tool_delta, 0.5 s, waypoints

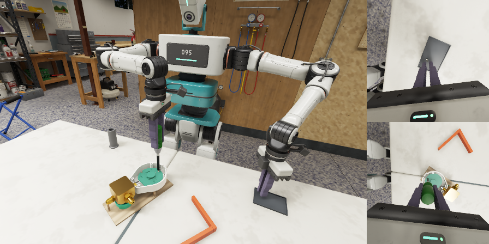R -77 346 513, 1 100 0, -34 1 -94, 33. L 322 511 454, 1 100 0, 10 0 -100, 10. Base. Camera 540, 2 45 89, 100 -4 0

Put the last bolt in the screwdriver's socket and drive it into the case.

R499500454500500500467 L501500515500500499500 B500500500
